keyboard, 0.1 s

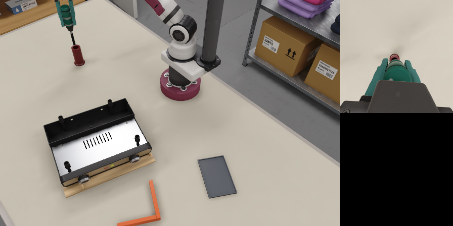R -402 752 1121, 6 95 -29, -98 0 -20, 34. Camera 970, 1 76 65, 100 -1 0

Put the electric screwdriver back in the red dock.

> f2 x34
